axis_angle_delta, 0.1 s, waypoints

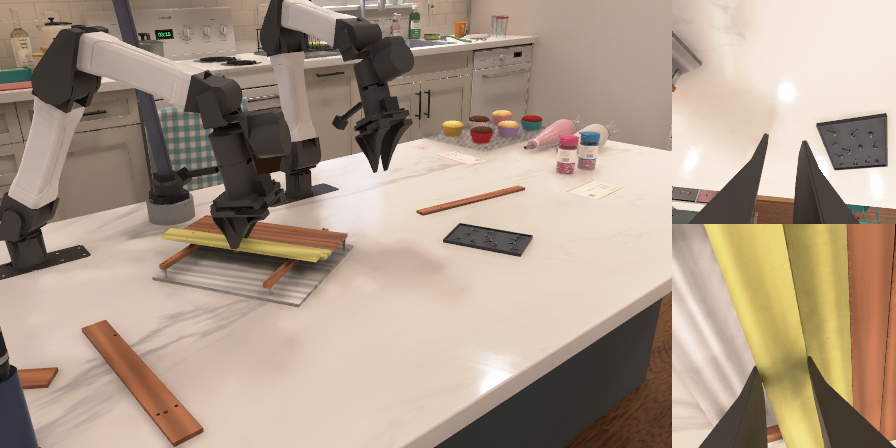R 336 -10 822, 5 19 -98, -51 85 14, 31. L 348 307 893, 42 -6 -91, 14 99 0, 22. Camera 1176 -420 1209, -75 55 -37, 60 80 -3

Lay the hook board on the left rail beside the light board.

right position: 0.1 0.0 -0.2; rotation: -0.05 -0.15 0.99 0.4; gripper: 2.8
left position: 0.0 0.0 0.0; rotation: -0.36 0.21 -0.91 1.1
